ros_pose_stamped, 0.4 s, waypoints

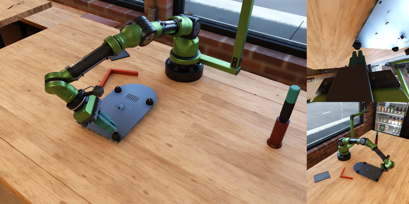R 509 28 75, -36 52 -77, -83 -56 0, 6. Camera 968 527 720, -63 -45 -63, -58 81 0
pose: {position: {x: 0.5088, y: 0.0275, z: 0.0746}, orientation: {x: -0.833, y: 0.439, z: 0.297, w: 0.157}}
gripper: {position: 0.0061}

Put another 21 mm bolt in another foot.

pose: {position: {x: 0.5088, y: 0.0276, z: 0.0686}, orientation: {x: -0.833, y: 0.439, z: 0.297, w: 0.158}}
gripper: {position: 0.0003}
